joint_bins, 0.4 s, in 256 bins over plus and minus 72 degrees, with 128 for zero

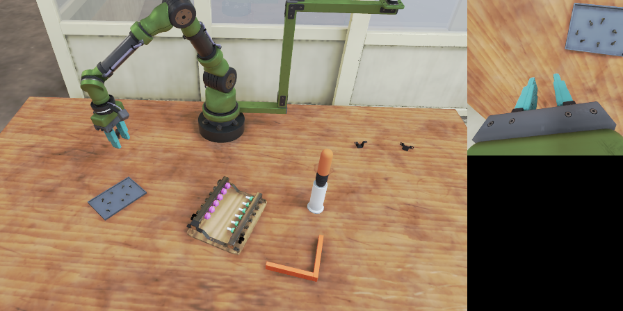R joints 32 24 -32 108 -3 71 22, 203 -303 102, -3 15 -99, 91 -40 -9, 34. Camera 1109 109 884, -74 -4 -68, -6 100 0

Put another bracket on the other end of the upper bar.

154 128 132 133 132 110 74 93
